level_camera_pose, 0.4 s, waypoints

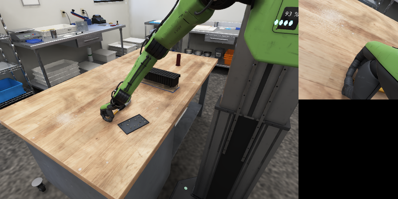R -242 608 723, -10 99 -12, -79 0 62, 0, tips 18 39 106, 19 52 108, 6 44 64, -10 42 57. Base. Camera 606, 0 54 84, 100 0 0
R440652431490599488421500562000t500500500i500500500m500500500r500500500 B500500500

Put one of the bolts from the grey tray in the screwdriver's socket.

R440652431490599489421499562000t501504498i501497498m500500501r500499500
